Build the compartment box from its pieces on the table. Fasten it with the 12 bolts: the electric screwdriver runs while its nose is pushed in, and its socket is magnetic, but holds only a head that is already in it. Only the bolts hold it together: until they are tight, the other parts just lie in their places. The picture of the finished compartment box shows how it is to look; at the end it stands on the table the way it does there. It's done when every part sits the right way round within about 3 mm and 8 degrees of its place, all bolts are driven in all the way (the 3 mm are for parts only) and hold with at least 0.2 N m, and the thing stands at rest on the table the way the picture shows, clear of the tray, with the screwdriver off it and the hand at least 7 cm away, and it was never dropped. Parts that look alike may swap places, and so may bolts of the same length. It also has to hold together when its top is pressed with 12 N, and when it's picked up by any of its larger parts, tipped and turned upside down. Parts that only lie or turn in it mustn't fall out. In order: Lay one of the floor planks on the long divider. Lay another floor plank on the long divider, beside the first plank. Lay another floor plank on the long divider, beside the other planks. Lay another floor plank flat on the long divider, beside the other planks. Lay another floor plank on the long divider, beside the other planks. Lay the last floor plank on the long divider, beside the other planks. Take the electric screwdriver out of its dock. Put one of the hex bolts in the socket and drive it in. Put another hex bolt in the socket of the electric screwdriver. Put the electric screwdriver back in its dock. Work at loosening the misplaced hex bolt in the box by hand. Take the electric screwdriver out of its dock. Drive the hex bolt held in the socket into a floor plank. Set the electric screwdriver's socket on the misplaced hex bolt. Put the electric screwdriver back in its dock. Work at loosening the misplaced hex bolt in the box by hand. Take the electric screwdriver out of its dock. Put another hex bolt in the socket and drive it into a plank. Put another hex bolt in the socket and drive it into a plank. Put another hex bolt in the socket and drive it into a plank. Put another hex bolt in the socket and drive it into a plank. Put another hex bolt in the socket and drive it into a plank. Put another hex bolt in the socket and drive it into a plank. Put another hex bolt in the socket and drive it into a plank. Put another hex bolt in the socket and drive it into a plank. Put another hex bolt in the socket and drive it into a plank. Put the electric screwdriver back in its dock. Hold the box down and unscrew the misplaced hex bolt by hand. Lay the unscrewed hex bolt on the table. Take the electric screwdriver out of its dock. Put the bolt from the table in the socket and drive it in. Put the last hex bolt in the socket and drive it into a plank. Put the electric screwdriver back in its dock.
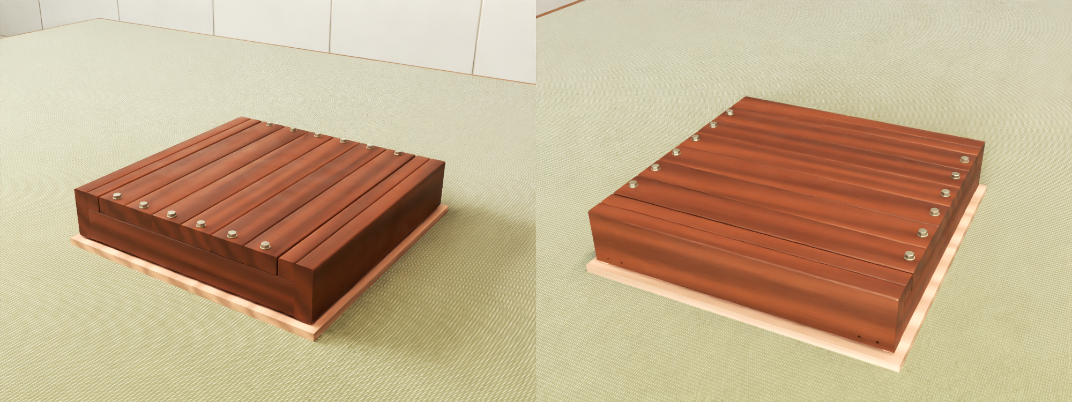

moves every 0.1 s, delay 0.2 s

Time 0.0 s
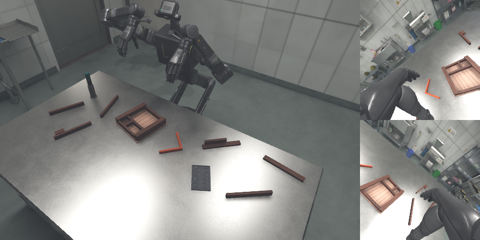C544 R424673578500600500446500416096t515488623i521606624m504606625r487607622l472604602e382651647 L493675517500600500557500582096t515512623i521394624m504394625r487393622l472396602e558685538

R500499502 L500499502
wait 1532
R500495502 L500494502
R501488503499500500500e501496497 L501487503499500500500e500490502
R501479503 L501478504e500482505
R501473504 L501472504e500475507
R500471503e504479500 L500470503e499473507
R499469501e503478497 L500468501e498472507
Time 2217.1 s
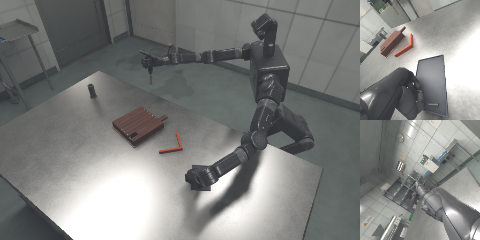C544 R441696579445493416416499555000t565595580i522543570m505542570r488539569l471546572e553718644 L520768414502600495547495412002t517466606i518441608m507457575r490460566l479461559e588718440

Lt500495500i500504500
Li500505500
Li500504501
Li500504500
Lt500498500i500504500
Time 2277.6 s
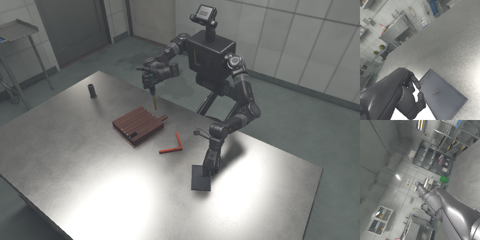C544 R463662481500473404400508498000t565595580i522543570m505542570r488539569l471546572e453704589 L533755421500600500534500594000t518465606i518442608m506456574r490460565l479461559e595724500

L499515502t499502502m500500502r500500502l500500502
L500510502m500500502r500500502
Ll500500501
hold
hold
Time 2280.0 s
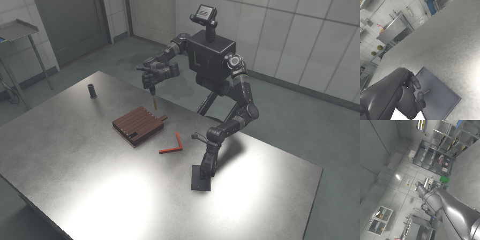C544 R463662481500473404400508498000t565595580i522543570m505542570r488539569l471546572e453704589 L530763422500600500536500593000t517464607i518442608m507456574r490460566l479461559e593727501

L500507502
L500505502
L500502502
L500500501
L500500501
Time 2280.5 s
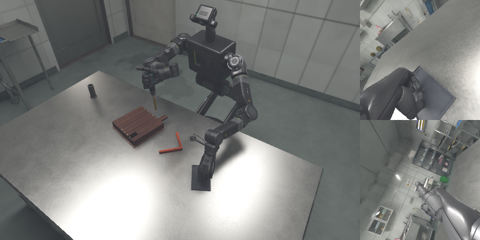C544 R463662481500473404400508498000t565595580i522543570m505542570r488539569l471546572e453704589 L528768423500600500537500593000t517464607i518442608m507456574r490460566l479461559e593729502

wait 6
L501499501
hold
L500500501
L500501502
L500501502
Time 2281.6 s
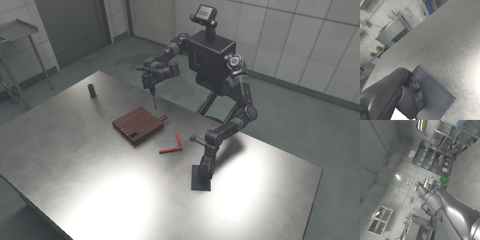C544 R463662481500473404400508498000t565595580i522543570m505542570r488539569l471546572e453704589 L528769423500600499537501593000t517464606i518442607m507456574r490460566l479461559e593730502

hold
hold
Li500500501
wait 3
Lt500497500i500503501e489513505
Lt500496500i500504500
Lt500496500i500505500
L501499502t500497500i500504500
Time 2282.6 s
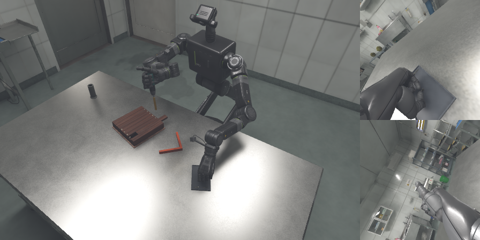C544 R463662481500473404400508498000t565595580i522543570m505542570r488539569l471546572e454704589 L528769422500600499537501593000t517463606i518443608m507456574r490460566l479461559e591731503

Lt500497500i500503500
L501502502t500500499i500501499
L500502502t501497497i501503497m500500498r500500498l500500498
Lm500500497r500500497
Lt501496498i501504499m500500497l501500497
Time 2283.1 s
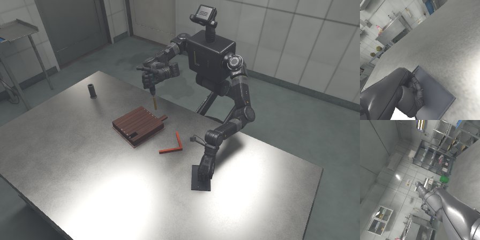C544 R463662481500473404400508498000t565595580i522543570m505542570r488539569l471546572e453704589 L528769422500600499537501593000t517460606i519447607m507456574r490460565l479461559e590733503

Lm500500497r500500497
L500499502m500500497r500500497l501499498
L500497502t500497499i500503499m500500497l500500498
L499494502m500500497r499499498l500500498
L499491502l500499498
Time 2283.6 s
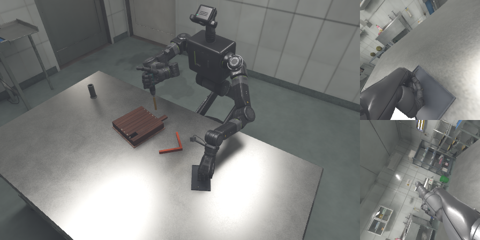C544 R463662481500473404400508498000t565595580i522543570m505542570r488539569l471546572e453704589 L528769423500600499537500593000t518460606i520447607m507456569r491460561l479460555e590733503

L499490502m500500498r500499498
Lm500499498r500499498l500499499
Ll500499499
Lr500499499l500499499
Lm500500499
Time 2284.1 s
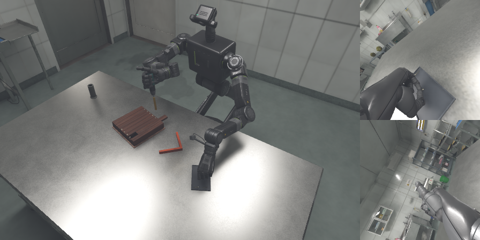C544 R463662481500473404400508498000t565595580i522543570m505542570r488539569l471546572e453704589 L528766423500600500537500593000t518460606i519447608m507456565r490459558l479459553e590732503

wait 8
Lt500498499
hold
hold
hold
hold
hold
R498498503 L501495501
R492499506500501498500e501509501 L501487501i501503498
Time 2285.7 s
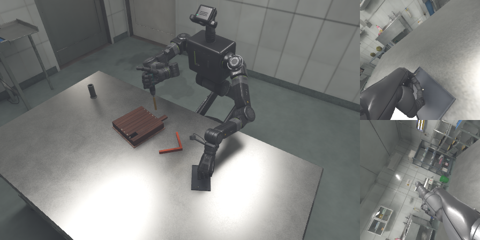C544 R463662481500473404400508498000t565595580i522543570m505542570r488539569l471546572e453704589 L528766423500600500537500593000t518460606i519447607m507455564r490458557l478458552e590732503

R485500508501501497500e502516502 L499478502
R482501509501501496500e502519503 L496474506501501501500
R481501510500501496500 L492474510502501502500
R480502512500501495500 L485477516504501503500
R477502513500502495500 L477482523505501505500
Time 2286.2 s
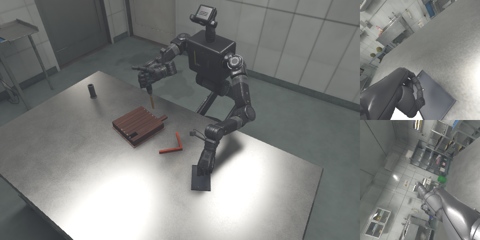C544 R456663484498474404401512499000t565595580i522543570m505542570r488539569l471546572e454709590 L527758424499600500538500593000t518460606i520447607m507455564r490458557l478458552e590730502

R475503514501502494500 L470486531506502506500
R474504514501502494500 L468491536507502507500
R473504515501502494500 L465492537507502508500
R471505515501502494500 L465493536507502508500
R470504516500502494500e489503513 L464493535508502508500
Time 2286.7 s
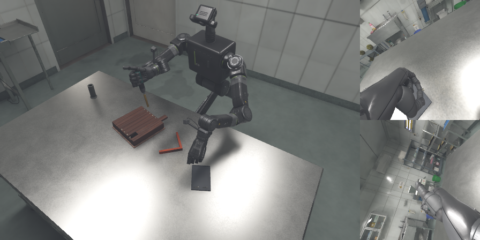C544 R444665490492475404402522502000t565595580i522543570m505542570r488539569l471546572e450713595 L513751438489599510540495591000t518460606i520447607m507455564r490458557l478458552e586731502

R470505515500502493500 L464494535508502508500
R471505515501502493500 L463493536507502509500
R472505515501502493500e490502513 L464492536507502509500
R471505516501502494500 L464491535508502508500
R471505517501502494500 L463491535508502508500e478503507
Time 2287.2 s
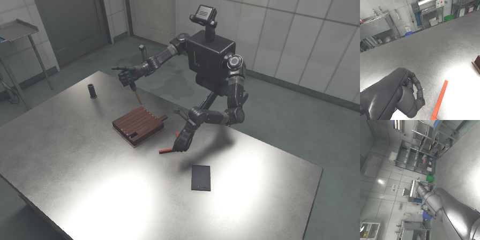C544 R428669497486477404406533506000t565595580i522543570m505542570r488539569l471546572e444716601 L493748456475594523545490589000t518460606i520447607m507455564r490458557l478458552e577735505

R471505517501502493500e499510508 L462491536507502508500
R472505517501502493500 L463493536507502508500
R473507516501502493500e501511505 L463495535507502508500
R471505516501502494500e501510504 L464496534507502509500
R472507516501502493500 L464495535507502509500
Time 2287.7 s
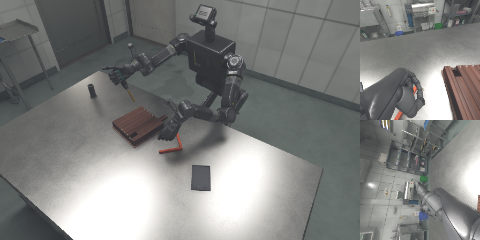C544 R414672504481480404410542509000t565595580i522543570m505542570r488539569l471546572e441719607 L475745472464587535549485586000t518460606i520447607m507455564r490458557l478458552e566738509

R473507516501502493500e502508503 L464493536507502508500
R473506516500503494500 L464492537507502508500
R473507516500503494500 L463492537507502508500e482498509
R473507516501502493500 L464494536508502508500e489493500
R475507515501502493500 L464494535508502509500e491488496
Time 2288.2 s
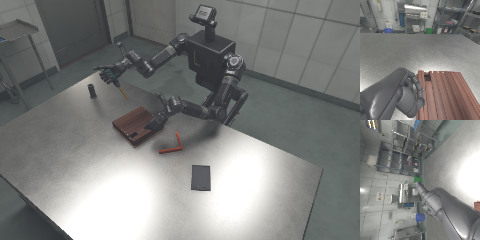C544 R399676511476483404415552512000t565595580i522543570m505542570r488539569l471546572e442723610 L455742491454575547555483582000t518460606i520447607m507455564r490458557l478458552e554741516

R478505514501502494500 L464495535507501509500e490488497
R480505513501502495500 L466495534507501508500e486491503
R481505512501501495500 L470496531506501507500
R484504510501501495500 L476495525505501506500
R486503509501501496500 L482496518504501505500
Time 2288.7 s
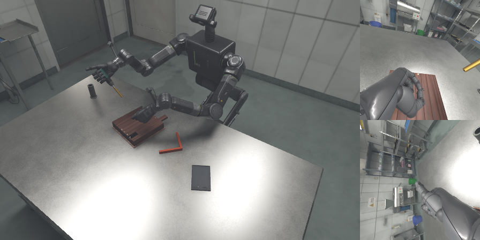C544 R386681518471487405422560516000t565595580i522543570m505542570r488539569l471546572e439723614 L435740509446561557560480578000t518460606i520448607m507455564r490458557l478458552e547737517

R490502507500501497500 L490497511
R492502506500501498500 L496498505t501498499
R495501504
R498499502501500499500
hold
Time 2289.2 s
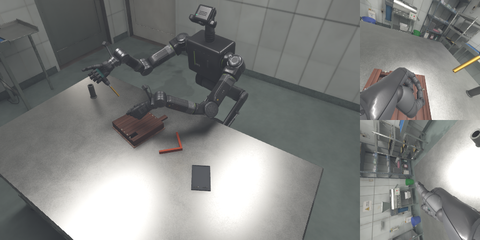C544 R378684523468489406426565517000t565595580i522543570m505542570r488539569l471546572e437722616 L426738518443554561562480576000t518460606i520448607m507455564r490458557l478458552e542737521

hold
hold
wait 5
Li500503497
hold
hold
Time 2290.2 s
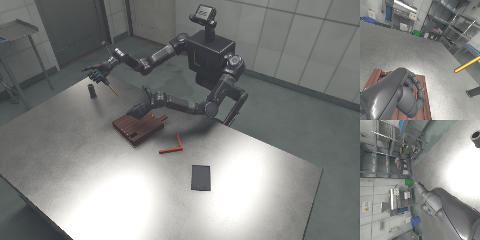C544 R378684523468490406426565518000t565595580i522543570m505542570r488539569l471546572e437722616 L426738518443554561562480576000t518460606i520448607m507455564r490458557l478458552e542737521

Lt500499500i501503498
Lm500500501
hold
hold
Lt500498500i500504498
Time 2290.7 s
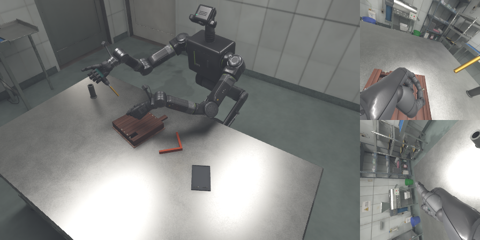C544 R378684523468490406426565518000t565595580i522543570m505542570r488539569l471546572e437722616 L426738517443554561562480576000t518460606i520447607m507455564r490458557l478458552e542737521

hold
hold
Lt500498499
hold
hold
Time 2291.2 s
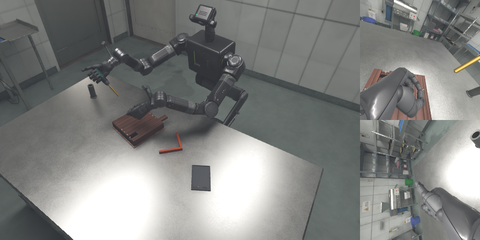C544 R378684523468490406426565518000t565595580i522543570m505542570r488539569l471546572e437722616 L426738517443554561562480576000t518460606i519448608m507455565r490458557l478458552e542737521

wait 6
R504501499501501499500 L501498501
R509508496504504499500 L501497501i501504497
R514515493508507498500 L500495501
R519520490510510497500 L500495501
R520522490510510497500 L500495501
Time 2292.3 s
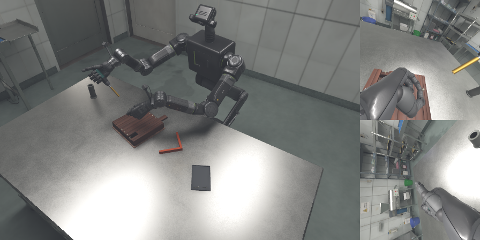C544 R379686522466492406427565521000t565595580i522543570m505542570r488539569l471546572e438723616 L426738518443554561562480576000t518460606i519448607m507455565r490458557l478458552e541737521

R519521490509509498500 L500496500
R516517493507507498500 L500496500
R511511495504504499500
R505506498502502499500 L501498501
hold
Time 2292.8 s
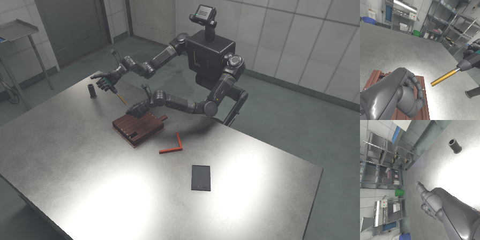C544 R387697518452507413434563541000t565595580i522543570m505542570r488539569l471546572e443724608 L425736518443554561562480576000t518460606i519448607m507455565r490458557l478458552e540736521

R502499500
L501498501
hold
hold
hold
R501498501
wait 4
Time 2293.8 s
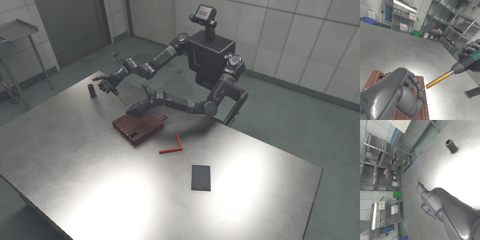C544 R388699517451509413435563543000t565595580i522543570m505542570r488539569l471546572e444725607 L425736518443554561562480576000t518460606i519448607m507455565r490458557l478458552e540736521

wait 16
L501498500
L500497500
L498495501499499501500
L498495502
L499496502
hold
hold
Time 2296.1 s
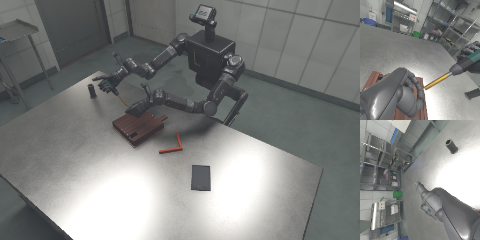C544 R388699517451509413435563543000t565595580i522543570m505542570r488539569l471546572e444725607 L424735518442554561562481576000t518460606i519448607m507455565r490458557l478458552e540735521

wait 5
L502499500
hold
L501499500t499498499
hold
hold
hold
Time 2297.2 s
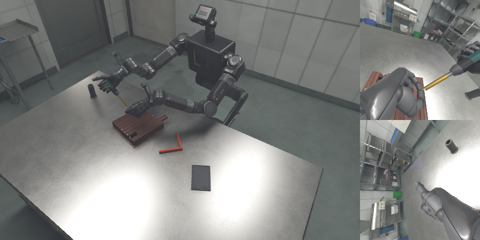C544 R388699517451509413435563543000t565595580i522543570m505542570r488539569l471546572e444725607 L424735518442554560562481576000t518460606i519448607m507455565r490458557l478458552e540735521

hold
hold
hold
L501499501
hold
L501499502
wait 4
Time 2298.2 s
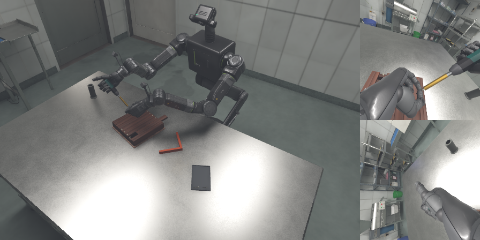C544 R388699517451509413435563543000t565595580i522543570m505542570r488539569l471546572e444725607 L424735518442554560562481576000t517460606i519448607m507455565r490458557l478458552e539735522

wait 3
L501498501
L500497501
L498495501
L499496501
Lt501498500
hold
hold
L502500500
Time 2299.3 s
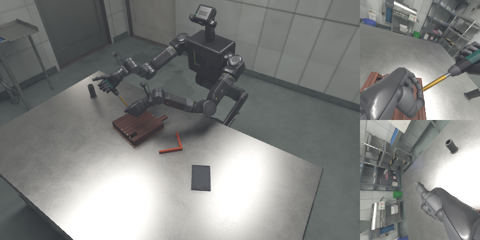C544 R388699517451509413435563543000t565595580i522543570m505542570r488539569l471546572e444725607 L423734519442554560562481576000t517460606i519448607m507455565r490458557l478458552e539735522

L503501500
L505503499t500498499
L507506498
L508508497
L508507498
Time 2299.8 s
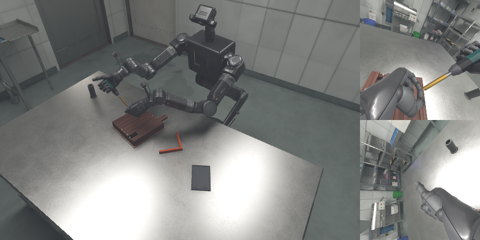C544 R388699517451509413435563543000t565595580i522543570m505542570r488539569l471546572e444725607 L424735518442554560562481576000t518460606i519447608m507455565r490458557l478458552e539735522

L506505499t500496498i500502500
L505503499
L503501499
Lt500496498
hold
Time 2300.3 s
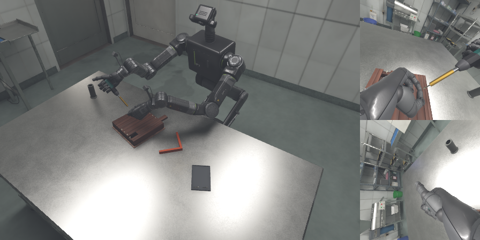C544 R388699517451509413435563543000t565595580i522543570m505542570r488539569l471546572e444725607 L427739517442554560562481576000t518459606i519449607m507455565r490458557l478458552e542738521

hold
Li501503499
hold
Lt501496498
hold
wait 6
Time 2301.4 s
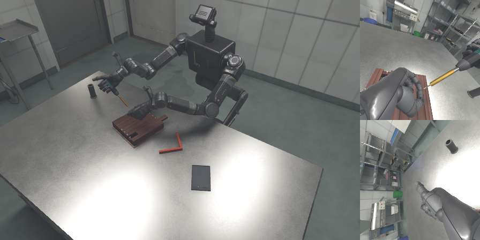C544 R388699517451509413435563543000t565595580i522543570m505542570r488539569l471546572e444725607 L427739517442554560562481576000t518459606i520449607m507455565r490458557l478458552e543738521

hold
hold
hold
hold
hold
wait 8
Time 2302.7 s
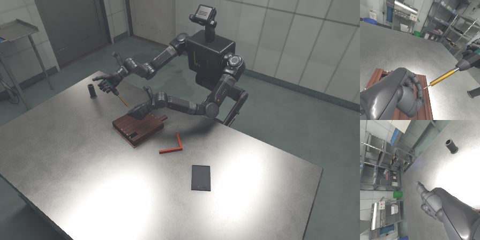C544 R388699517451509413435563543000t565595580i522543570m505542570r488539569l471546572e444725607 L427739517442554560562481576000t518459606i520449607m507455565r490458557l478458552e543738521

hold
hold
hold
hold
hold
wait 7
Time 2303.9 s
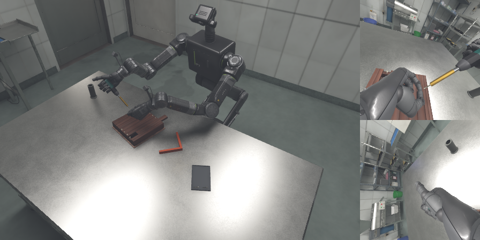C544 R388699517451509413435563543000t565595580i522543570m505542570r488539569l471546572e444725607 L427739517442554560562481576000t518459606i520449607m507455565r490458557l478458552e543738521

hold
hold
hold
hold
hold
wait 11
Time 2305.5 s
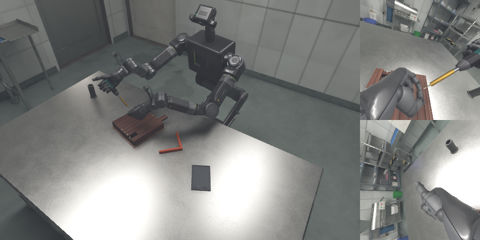C544 R388699517451509413435563543000t565595580i522543570m505542570r488539569l471546572e444725607 L427739517442554560562481576000t518459606i520449607m507455565r490458557l478458552e543738521

hold
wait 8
R502497498501499501500 L507496499498500499500t500497498i500502499
R504495492501497504500 L517492495495501499500t500502499i499497500m500501504r500502503l500500501
R506493487502495507500 L528487491492502498500t500507500i499491500m500502508r500502507l501502505
R507492485502494508500e498496499 L536483488490503497500t500509502i498490501m499501508l501502507
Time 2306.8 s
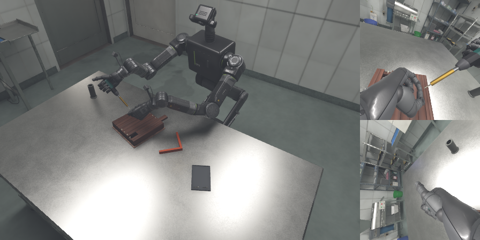C544 R388699517451509413435562543000t565595580i522543570m505542570r488539569l471546572e444725607 L428739517442555560562481577000t517459606i520449607m507455565r490458557l478458552e543738521

R508492483502493509500 L540480487488503496500t500506501m499500505e526491477
R508493482502493510500 L543478486486503496500t500503500r500500502l500501502
R510493481502492511500 L544477485486503496500i500499500r500500502l500501501
R511494482503492512500 L545480485486504495500
R511495482503492512500 L545481485486504495500
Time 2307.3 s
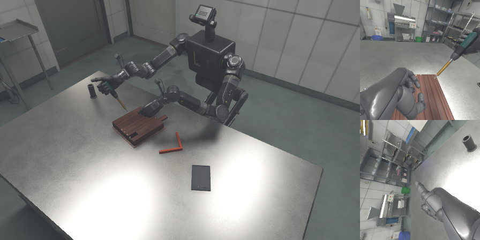C544 R391696508459504409422550537000t565595580i522543570m505542570r488539569l471546572e444723606 L446731510447569550564493577005t517467607i518439608m506457574r490460565l479461559e555736511

R512496481502492512500 L545480485486504496500
R513497482502492512500 L544479486486504496500
R514499483503492512500e500498499 L543480487486503495500
R513499484503492512500 L542480488486503495500
R512500485502492511500 L543480488486503495500
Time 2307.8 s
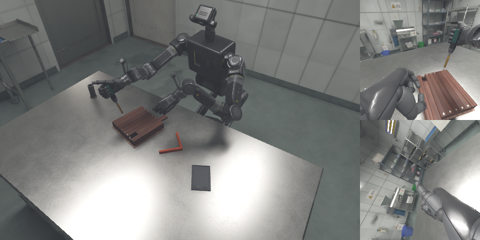C544 R398695497474500403407527525000t565595580i522543570m505542570r488539569l471546572e445723605 L471721501457584532569508572005t517468606i518438608m506457574r490460566l479461560e572730503

R513501485502492511500 L544480487486504495500
R514502486502492511500 L544481486487504496500
R512504488502493510500 L545481486486503496500
R510507492502495508500e500501501 L545482486486503496500
R508510494502496506500 L545481485486503495500
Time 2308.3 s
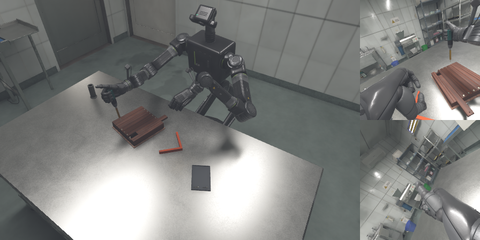C544 R405696488488499401401506512000t565595580i522543570m505542570r488539569l471546572e446723604 L494711493465593512573520565005t517468606i518438608m506457574r490460566l479461560e589721498

R505509496501497504500 L545482485486503495500
R504509498501498503500 L541482486487503496500e540481506
R503508500501499502500 L534484490489503496500
R501507501 L526487493492502497500
R500506501 L518491496494502498500
